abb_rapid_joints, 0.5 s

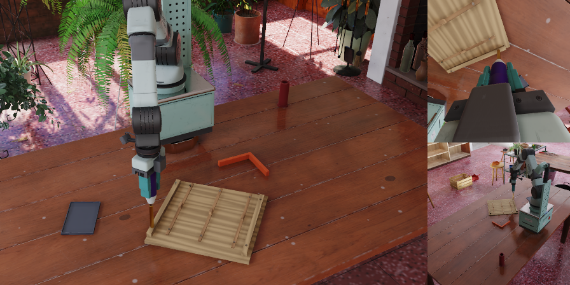R joints 34 44 8 99 -9 38 -55, 447 -275 166, 1 -1 -100, 56 -83 1, 35. Camera 1553 -698 1068, -73 42 -54, 48 88 2
MoveAbsJ [34.5,43.6,8.2,98.5,-9.1,38.0,-54.9], vmax, fine, tool0;
g_MoveTo 35.4;

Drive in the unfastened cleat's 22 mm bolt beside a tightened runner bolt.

MoveAbsJ [34.8,43.8,8.7,98.4,-9.5,38.3,-56.4], vmax, fine, tool0;
g_MoveTo 25.5;
